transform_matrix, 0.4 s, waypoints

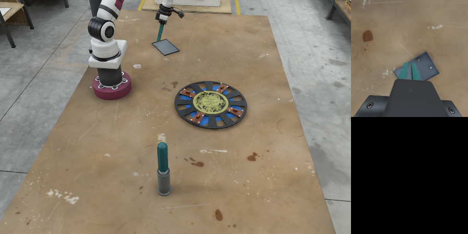R 163 364 828, -25 -7 -97, 0 100 -7, 9. Camera 385 -996 1563, -7 72 -69, 100 10 0
matrix: -0.968 0.001 -0.249 0.163 0.019 0.998 -0.068 0.364 0.249 -0.070 -0.966 0.828; gripper: 0.009

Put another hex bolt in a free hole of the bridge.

matrix: -0.920 -0.348 -0.180 0.139 -0.342 0.937 -0.066 0.389 0.192 0.001 -0.981 0.802; gripper: 0.011
